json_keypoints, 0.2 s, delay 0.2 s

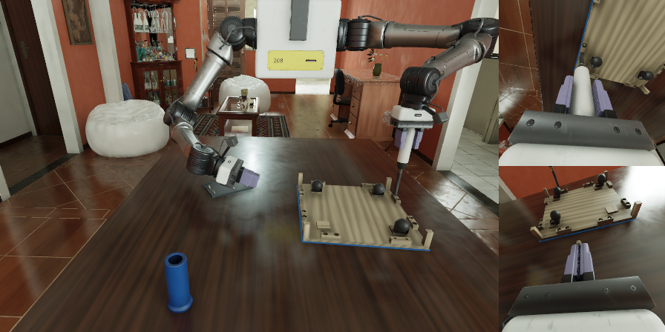R 485 -152 80, 17 94 -30, 98 -17 0, 2. L 461 284 191, 3 -1 -100, 0 -100 1, 30. Base. Camera 1295 -159 466, -92 -1 -39, -1 100 1
{"right": {"points": [464.9, -265.1, 115.7, 474.1, -150.3, 80.3, 495.5, -154.1, 80.2]}, "left": {"points": [457.1, 284.9, 311.3, 461.0, 259.0, 191.6, 460.9, 308.7, 191.2]}, "base": [0.0, 0.0, 0.000]}

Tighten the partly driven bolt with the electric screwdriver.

{"right": {"points": [465.2, -265.1, 115.8, 475.0, -150.4, 80.4, 495.0, -153.9, 80.3]}, "left": {"points": [457.1, 285.0, 308.7, 460.9, 273.4, 188.9, 460.9, 294.5, 188.7]}, "base": [0.0, -0.1, 0.000]}
